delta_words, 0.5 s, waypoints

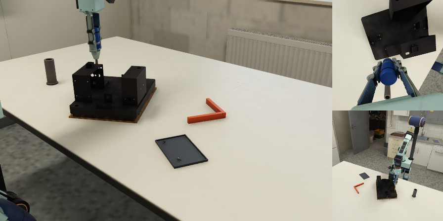R -260 325 1274, 0 100 0, -18 0 -98, 36. Base. Camera 514, 0 42 91, 100 0 0

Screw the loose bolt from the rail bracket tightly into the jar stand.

R down 3 away 1 close 35 B500500500
